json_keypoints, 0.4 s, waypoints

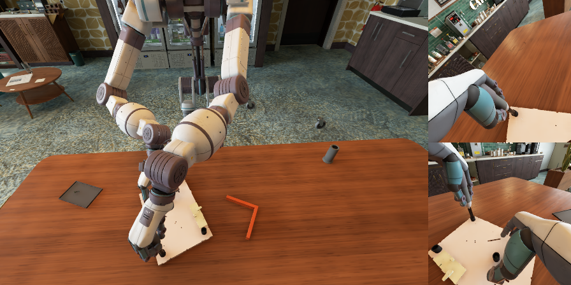R 691 -150 810, 32 41 -86, 63 -77 -13, 61, tips 22 2 153, 22 113 155, 9 54 92. L 885 -131 883, 0 8 -100, -86 51 4, 15, tips 23 -39 152, 34 -81 154, 7 -67 150. Base. Camera 1112 38 1487, -73 3 -68, 5 100 -2
{"right": {"points": [653.0, -199.1, 912.6, 666.1, -119.5, 815.1, 716.7, -181.4, 804.6], "thumb": [21.5, 2.4, 153.1], "index": [21.7, 113.0, 154.7], "middle": [8.9, 53.9, 92.3]}, "left": {"points": [884.8, -140.4, 1002.4, 869.8, -122.4, 883.5, 899.5, -140.0, 882.1], "thumb": [22.7, -38.9, 152.2], "index": [33.7, -81.1, 154.4], "middle": [7.5, -66.8, 150.0]}, "base": [0.0, 0.0, 0.000]}

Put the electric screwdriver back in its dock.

{"right": {"points": [654.4, -199.3, 911.2, 667.4, -119.8, 813.6, 717.9, -181.7, 803.2], "thumb": [21.5, 2.3, 153.1], "index": [21.6, 113.0, 154.9], "middle": [8.9, 53.9, 92.4]}, "left": {"points": [885.1, -139.4, 991.5, 875.8, -124.7, 872.3, 893.0, -134.9, 871.4], "thumb": [24.8, -70.4, 139.6], "index": [30.9, -61.4, 148.4], "middle": [7.6, -61.9, 147.8]}, "base": [-0.1, 0.0, 0.000]}
